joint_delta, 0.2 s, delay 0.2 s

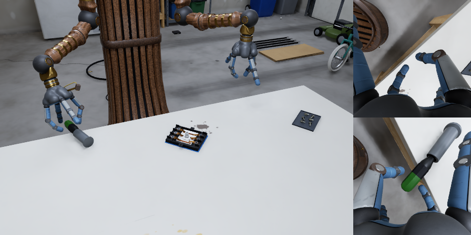R joints 12 -11 24 94 30 -70 28, 479 -439 17, 43 18 -88, 34 -94 -3, 63, tips 0 -41 178, 143 0 161, 0 41 179, -146 0 157. L joints -4 0 29 104 0 -104 -115, 490 433 129, 0 0 -100, 0 100 0, 33, tips 0 26 179, 146 0 157, 0 -26 179, -144 0 159. Torso joints 582. Base. Camera 1609 -367 745, -77 31 -56, 36 93 1

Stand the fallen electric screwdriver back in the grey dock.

R500500500500500500500488t500506500i504500496m500493500r500500500 L500500500500500500500501t500500500i500500500m500500500r498500498 B500500500
